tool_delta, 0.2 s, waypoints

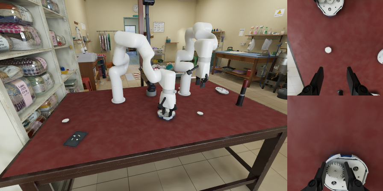R 152 470 770, 0 100 0, -78 0 62, 41. L 391 298 866, 0 100 0, -12 0 99, 54. Camera 527, -1 41 91, 100 2 0

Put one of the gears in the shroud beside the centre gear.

R500500502500500500491
